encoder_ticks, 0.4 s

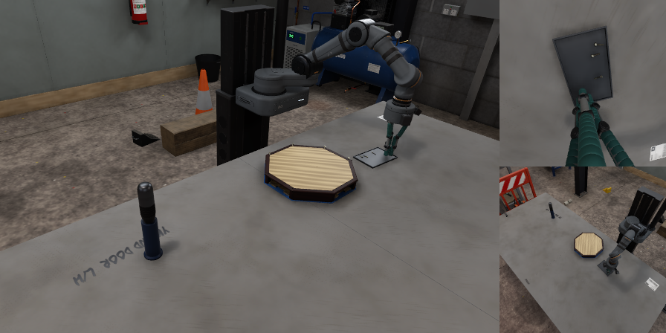R joints -55 53 46 81 -17 63 52, 588 144 23, -1 -1 -100, -92 -40 1, 5. Torso joints 634. Base. Camera 1182 -1118 715, -63 58 -52, 66 75 4
1421,2649,2567,2965,1851,2766,2638,5,634,0,0,2048

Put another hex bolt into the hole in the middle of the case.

1417,2645,2581,2960,1860,2752,2646,0,634,0,0,2048
